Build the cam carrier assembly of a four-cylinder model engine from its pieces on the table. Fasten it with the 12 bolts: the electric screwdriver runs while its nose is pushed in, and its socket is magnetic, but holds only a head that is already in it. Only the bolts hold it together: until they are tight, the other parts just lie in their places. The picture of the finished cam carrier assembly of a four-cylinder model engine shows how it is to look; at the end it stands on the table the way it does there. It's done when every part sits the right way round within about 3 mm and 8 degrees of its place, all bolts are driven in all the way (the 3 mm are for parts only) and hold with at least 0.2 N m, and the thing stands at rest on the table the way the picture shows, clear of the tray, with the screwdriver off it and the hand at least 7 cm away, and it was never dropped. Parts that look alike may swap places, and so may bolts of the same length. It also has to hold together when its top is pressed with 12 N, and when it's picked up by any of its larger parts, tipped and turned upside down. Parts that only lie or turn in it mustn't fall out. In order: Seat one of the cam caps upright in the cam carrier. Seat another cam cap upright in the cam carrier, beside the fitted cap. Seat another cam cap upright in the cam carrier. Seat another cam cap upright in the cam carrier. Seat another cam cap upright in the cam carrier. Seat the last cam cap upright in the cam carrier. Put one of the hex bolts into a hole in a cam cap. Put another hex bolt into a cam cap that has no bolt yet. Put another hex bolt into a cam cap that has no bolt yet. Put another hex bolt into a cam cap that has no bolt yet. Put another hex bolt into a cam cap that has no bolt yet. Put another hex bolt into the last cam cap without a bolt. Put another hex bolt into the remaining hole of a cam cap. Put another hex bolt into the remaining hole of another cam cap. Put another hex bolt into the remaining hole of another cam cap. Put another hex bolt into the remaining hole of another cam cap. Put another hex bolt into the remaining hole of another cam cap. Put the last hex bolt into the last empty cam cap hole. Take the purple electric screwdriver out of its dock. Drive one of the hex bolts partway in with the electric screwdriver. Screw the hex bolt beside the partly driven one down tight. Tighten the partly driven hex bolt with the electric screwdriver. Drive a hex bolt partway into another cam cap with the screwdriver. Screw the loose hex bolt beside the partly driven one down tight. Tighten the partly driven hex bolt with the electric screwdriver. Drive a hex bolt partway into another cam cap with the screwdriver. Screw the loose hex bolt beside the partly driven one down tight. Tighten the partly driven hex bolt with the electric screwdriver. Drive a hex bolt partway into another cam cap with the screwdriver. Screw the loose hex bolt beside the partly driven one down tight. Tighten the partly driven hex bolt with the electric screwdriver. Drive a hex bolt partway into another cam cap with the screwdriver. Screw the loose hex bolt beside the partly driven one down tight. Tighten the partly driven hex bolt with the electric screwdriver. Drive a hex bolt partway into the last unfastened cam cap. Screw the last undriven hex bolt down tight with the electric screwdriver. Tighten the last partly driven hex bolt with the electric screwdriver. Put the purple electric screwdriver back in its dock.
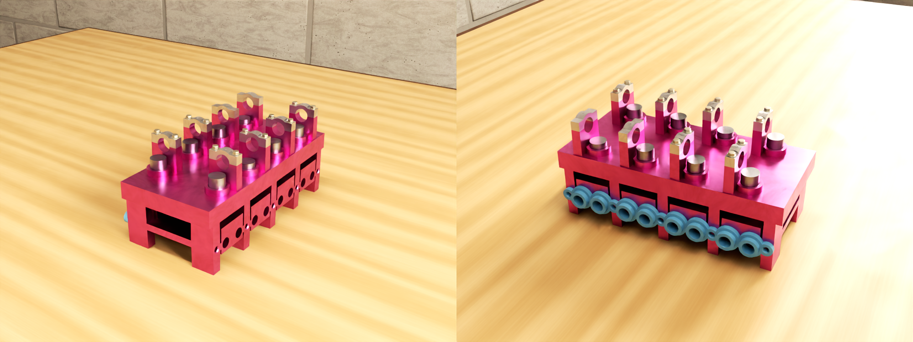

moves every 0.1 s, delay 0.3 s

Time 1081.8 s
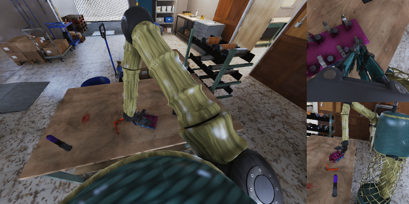C546 R491686365547584526551498414006e490520363 E473547

hold
hold
hold
hold
R500501500
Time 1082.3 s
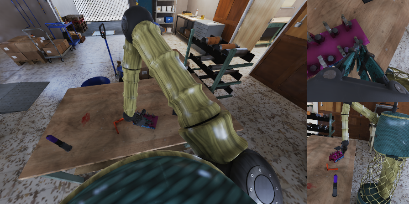C546 R491685365547584526551498414006e490520363 E473547

R500502500
hold
R499501499
hold
R500500500
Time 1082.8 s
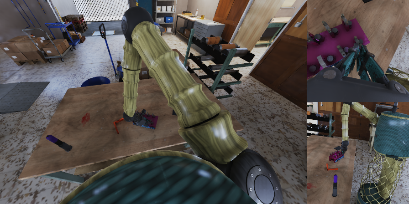C546 R491686365547584526551498414006e490520363 E473547

hold
hold
hold
hold
hold
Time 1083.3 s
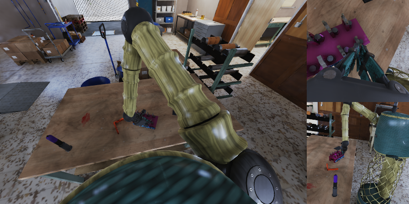C546 R491686366547584526551498414006e489520363 E473547

hold
hold
hold
hold
hold
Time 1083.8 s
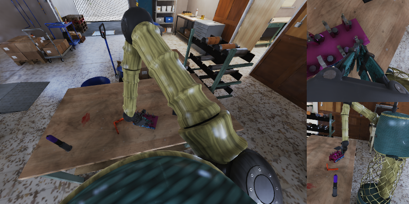C546 R491686366547584526551498414006e489520363 E473547

R500500499
hold
hold
R500501500
hold
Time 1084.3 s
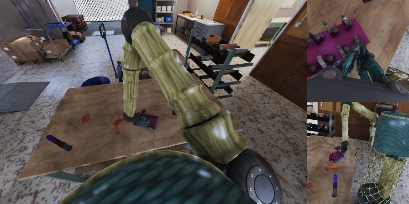C546 R491686365547584526551498414006e489520363 E473547

R501500500
hold
R501500499
hold
hold
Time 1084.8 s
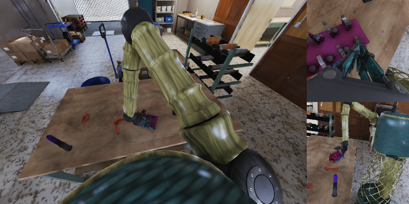C546 R491686365547584526551498414006e489520363 E473547

hold
hold
hold
R500500500
hold
